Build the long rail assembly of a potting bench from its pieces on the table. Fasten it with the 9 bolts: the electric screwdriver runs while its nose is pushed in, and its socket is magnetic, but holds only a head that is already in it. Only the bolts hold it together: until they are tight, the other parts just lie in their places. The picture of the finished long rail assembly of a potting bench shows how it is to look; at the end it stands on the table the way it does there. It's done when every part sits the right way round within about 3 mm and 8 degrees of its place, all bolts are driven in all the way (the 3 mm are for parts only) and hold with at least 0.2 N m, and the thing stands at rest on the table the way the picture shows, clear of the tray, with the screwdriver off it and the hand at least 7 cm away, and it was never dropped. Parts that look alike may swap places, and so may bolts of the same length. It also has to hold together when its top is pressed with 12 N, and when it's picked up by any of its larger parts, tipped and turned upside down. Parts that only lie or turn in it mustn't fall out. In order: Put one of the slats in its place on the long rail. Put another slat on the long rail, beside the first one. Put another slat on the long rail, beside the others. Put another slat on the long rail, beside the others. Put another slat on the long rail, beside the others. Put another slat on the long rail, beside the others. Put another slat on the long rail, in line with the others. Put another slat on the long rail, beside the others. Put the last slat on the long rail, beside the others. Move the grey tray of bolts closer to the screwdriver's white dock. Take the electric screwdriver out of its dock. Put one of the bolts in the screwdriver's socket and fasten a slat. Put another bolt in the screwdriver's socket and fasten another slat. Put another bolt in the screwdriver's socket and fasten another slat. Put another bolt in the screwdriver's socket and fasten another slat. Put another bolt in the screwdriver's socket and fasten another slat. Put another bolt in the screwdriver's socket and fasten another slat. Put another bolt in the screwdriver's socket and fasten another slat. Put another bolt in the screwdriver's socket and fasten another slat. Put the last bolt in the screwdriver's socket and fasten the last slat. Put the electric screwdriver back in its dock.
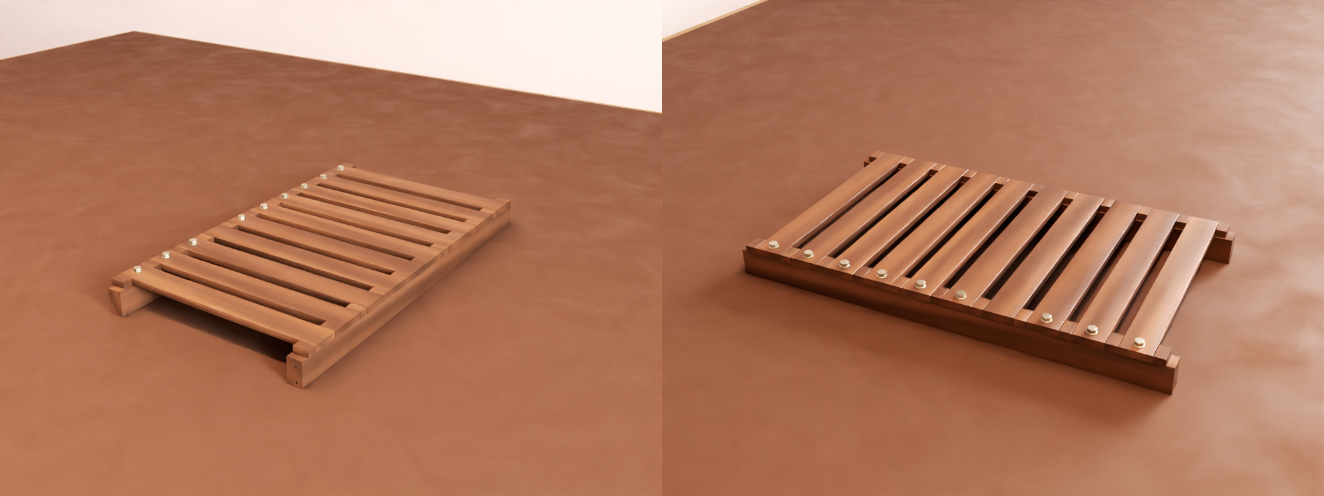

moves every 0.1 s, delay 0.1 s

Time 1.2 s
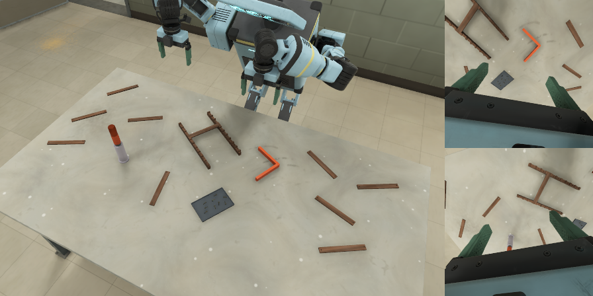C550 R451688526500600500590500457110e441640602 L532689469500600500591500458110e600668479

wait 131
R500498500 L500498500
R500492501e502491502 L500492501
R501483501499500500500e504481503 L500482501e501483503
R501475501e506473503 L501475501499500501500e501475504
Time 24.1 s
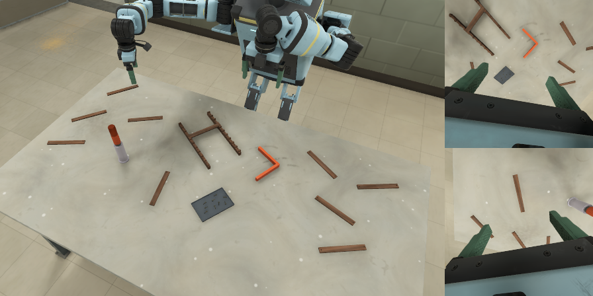C550 R402713535500600500514500401110e419670609 L532670469500600500591500458110e600650483

hold
hold
hold
R500501500500500500460
R500506500500500500460
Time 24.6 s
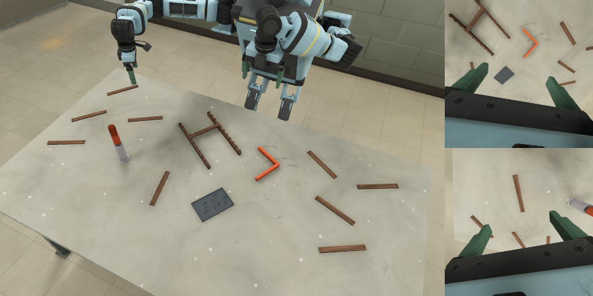C550 R402713535500600500514500401107e419670609 L532670469500600500591500458110e600650483

R501514500500500500460
R501523501500500500460
R502531501
R503539500
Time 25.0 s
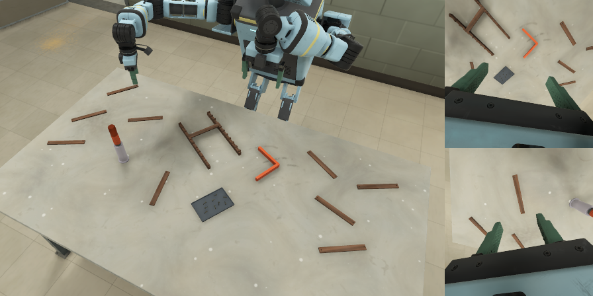C550 R403720535500600500514500401050e419674610 L532670469500600500591500458110e600650483

R505543500e499510502
R505545501
R505544501
R504544500
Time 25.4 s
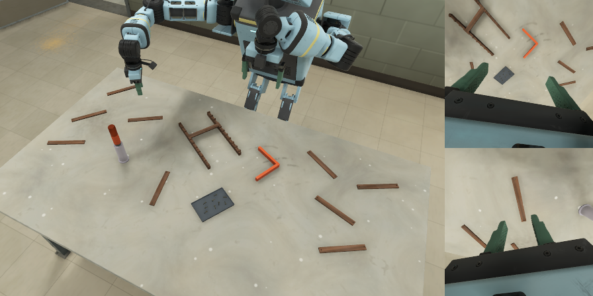C550 R405739535500600500514500401046e418679610 L532670469500600500591500458110e600650483

R504543499
R504538500
R503531501e501506496
R502522501
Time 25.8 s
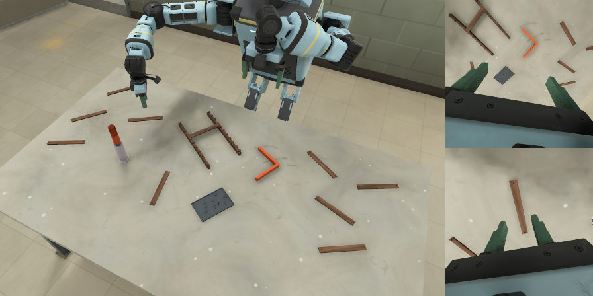C550 R406757535500600500514500401046e419683609 L532670469500600500591500458110e600650483

R501514500
hold
R500501500
hold
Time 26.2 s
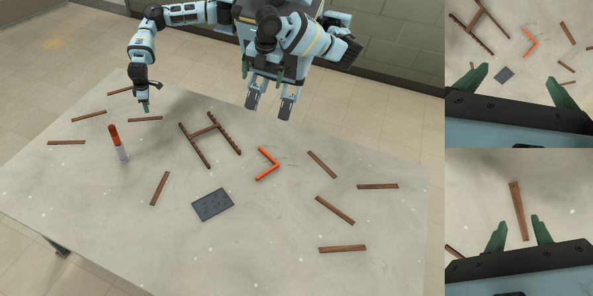C550 R407762535500600500514500401046e419684608 L532671469500600500591500458110e600649483

hold
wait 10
R500500500500500500490
R498503500
R497507500
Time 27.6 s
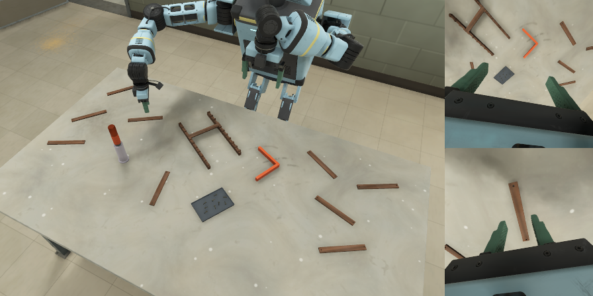C550 R407762535500600500514500401039e419684608 L532670469500600500591500458110e600649483

R495513499
R493517499
R491520499500501500500
R491522498
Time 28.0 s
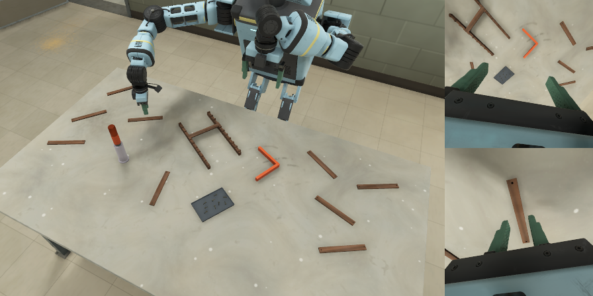C550 R404768535500600500514500401036e419687605 L532670469500600500591500458110e600649483

R494521499
R496519499
R498515499
R499512500
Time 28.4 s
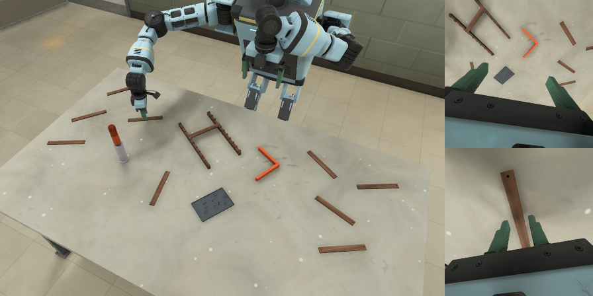C550 R402777534500600500513500401036e420691602 L532670469500600500591500458110e600649483

R500508501
R500506501
hold
hold
